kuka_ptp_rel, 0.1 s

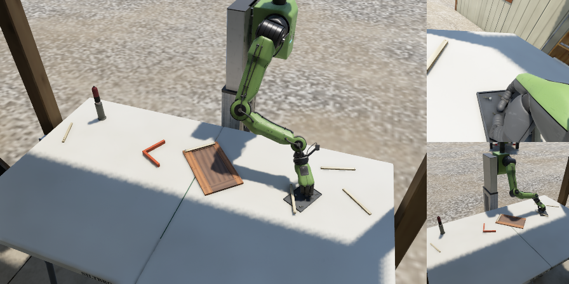R joints -14 35 91 -56 82, 390 -451 2, 15 8 -99, 45 -89 0, 1, tips 17 35 106, 18 59 108, 7 43 74, -10 40 66. Torso joints 774. Base. Camera 461 -1585 1197, -32 69 -65, 91 42 -1

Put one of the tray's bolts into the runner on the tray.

PTP_REL {A1 0.04, A2 -0.05, A3 -0.14, A4 0.11, A5 -0.05}
